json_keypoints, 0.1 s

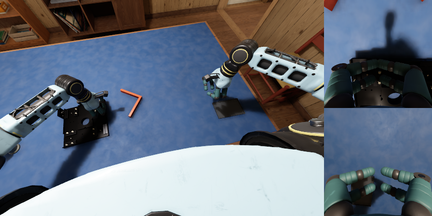R 383 -305 868, -2 21 -98, 99 11 0, 10, tips 19 -13 109, 19 13 109, -19 13 109, -19 -13 109. L 462 229 773, 1 -12 -99, -100 -7 0, 0, tips 19 4 108, 19 -6 108, -19 -12 109, -19 11 110. Base. Camera 114 -14 1370, 43 -10 -90, -22 -97 0
{"right": {"points": [385.7, -329.3, 985.7, 368.5, -306.2, 868.3, 397.9, -303.0, 868.3], "thumb": [18.6, -13.0, 109.0], "index": [18.6, 12.8, 109.0], "middle": [-18.6, 12.6, 108.9], "ring": [-18.6, -13.0, 108.9]}, "left": {"points": [461.1, 242.8, 892.6, 452.4, 228.0, 773.4, 472.3, 229.4, 773.4], "thumb": [18.6, 4.3, 108.1], "index": [18.6, -5.7, 107.8], "middle": [-18.6, -12.4, 109.1], "ring": [-18.6, 10.9, 109.6]}, "base": [0.0, 0.0, 0.000]}

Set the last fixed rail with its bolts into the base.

{"right": {"thumb": [18.6, -12.7, 109.1], "index": [18.6, 12.6, 109.2], "middle": [-18.6, 12.7, 108.8], "ring": [-18.6, -12.5, 108.6]}, "left": {"points": [460.9, 242.7, 889.1, 452.3, 228.0, 769.9, 472.2, 229.4, 770.0], "thumb": [18.6, 3.0, 107.3], "index": [18.6, -3.5, 106.3], "middle": [-18.6, -7.5, 106.0], "ring": [-18.6, 6.0, 106.5]}, "base": [-0.1, 0.0, 0.000]}
